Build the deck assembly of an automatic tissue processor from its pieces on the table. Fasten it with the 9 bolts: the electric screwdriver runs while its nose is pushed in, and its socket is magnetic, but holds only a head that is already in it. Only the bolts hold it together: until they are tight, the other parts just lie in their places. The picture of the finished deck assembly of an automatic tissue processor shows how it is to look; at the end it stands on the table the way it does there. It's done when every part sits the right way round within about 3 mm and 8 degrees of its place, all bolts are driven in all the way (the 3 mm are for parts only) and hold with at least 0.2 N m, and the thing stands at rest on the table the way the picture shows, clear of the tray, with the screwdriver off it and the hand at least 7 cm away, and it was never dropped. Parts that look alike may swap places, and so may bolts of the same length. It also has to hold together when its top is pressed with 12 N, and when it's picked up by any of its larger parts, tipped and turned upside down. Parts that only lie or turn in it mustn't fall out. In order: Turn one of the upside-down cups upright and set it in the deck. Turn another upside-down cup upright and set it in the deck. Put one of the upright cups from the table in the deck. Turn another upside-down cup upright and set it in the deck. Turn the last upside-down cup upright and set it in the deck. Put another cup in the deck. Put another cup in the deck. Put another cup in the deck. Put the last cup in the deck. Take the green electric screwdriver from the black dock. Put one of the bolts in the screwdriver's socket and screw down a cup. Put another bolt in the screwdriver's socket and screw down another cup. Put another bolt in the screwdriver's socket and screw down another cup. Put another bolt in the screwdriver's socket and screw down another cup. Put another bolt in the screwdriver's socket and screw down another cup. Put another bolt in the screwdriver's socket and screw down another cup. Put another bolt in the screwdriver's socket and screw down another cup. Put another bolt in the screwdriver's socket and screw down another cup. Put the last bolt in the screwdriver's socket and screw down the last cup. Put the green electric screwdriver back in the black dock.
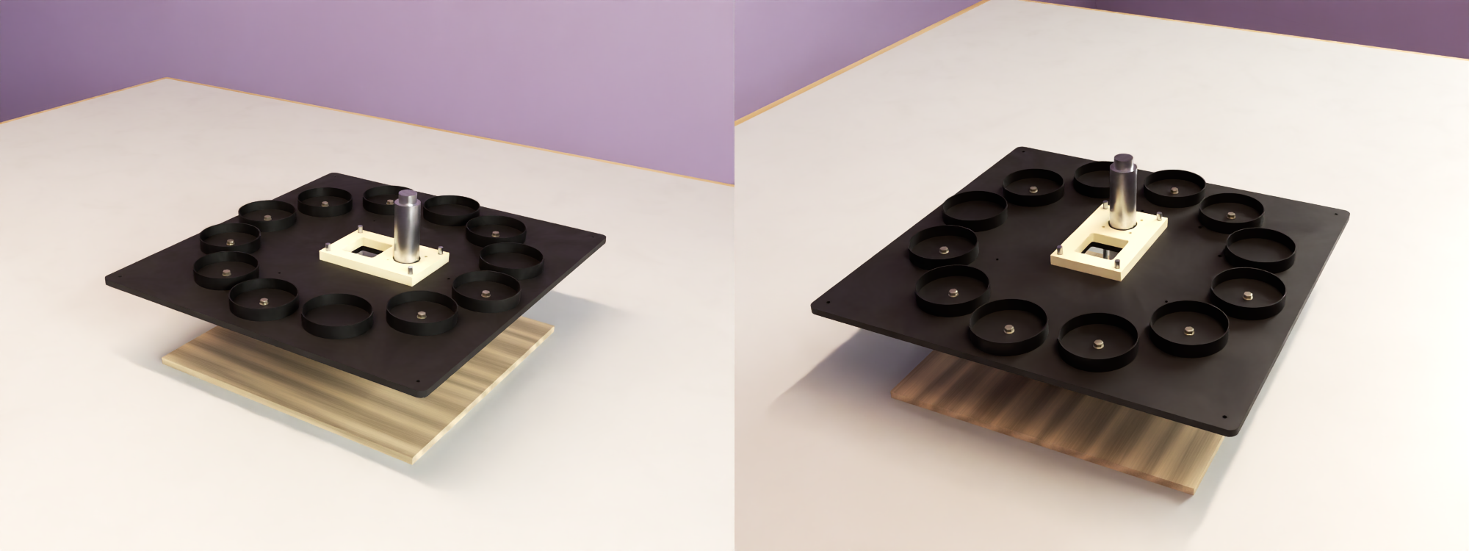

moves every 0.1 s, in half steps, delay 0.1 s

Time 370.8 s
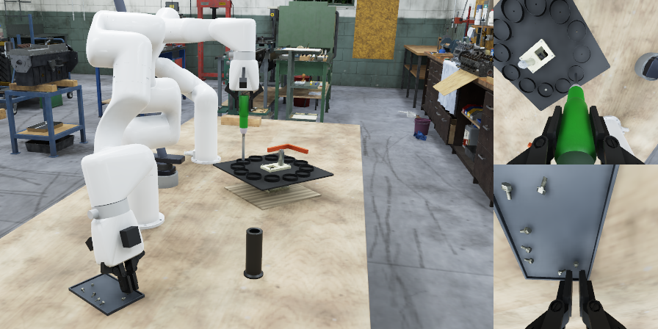C517 R438643485521597485559500580008e432512565 L499579670501600498400501503034e409534725

hold
L500502500
hold
L500502500
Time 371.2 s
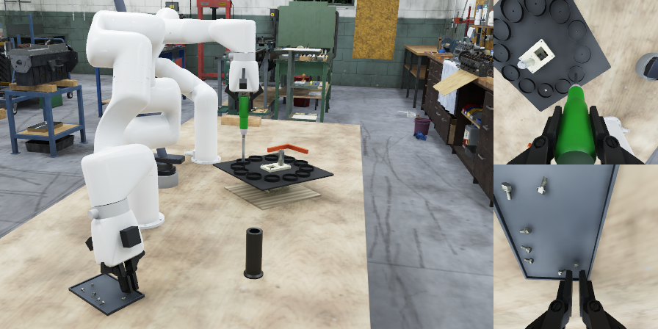C517 R438643485521597485559500580008e432512565 L499579670501600498400501503034e409534725

L500500500
L500502500
hold
L500502500
hold
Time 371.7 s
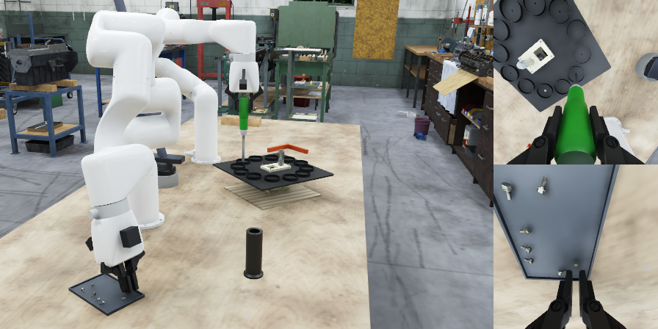C517 R438643485521597485559500580008e432512565 L499580670501600498400501503034e409534725

hold
hold
hold
L500500500
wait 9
Le488528468
hold
hold
L500502500
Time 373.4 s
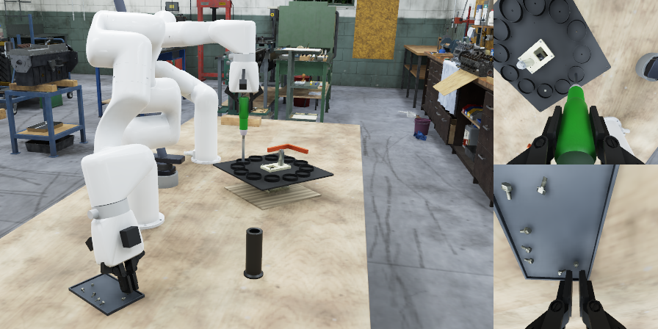C517 R438643485521597485559500580008e432512565 L499580670501600498400501503034e408538721

L500504500
L498506501
L498508501
hold
L498506501
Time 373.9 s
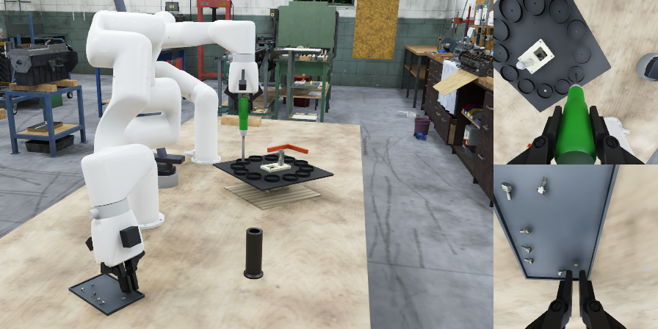C517 R438643485521597485559500580008e432512565 L499580670501600498400501504034e407538721

L496508501
hold
hold
hold
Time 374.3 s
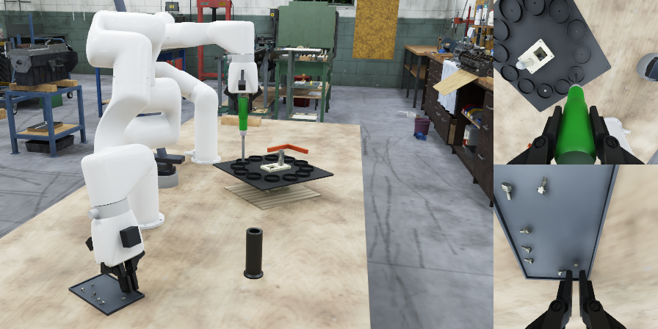C517 R438643485521597485559500580008e432512565 L498580670502600498400502504034e407538721

hold
hold
hold
L499508503
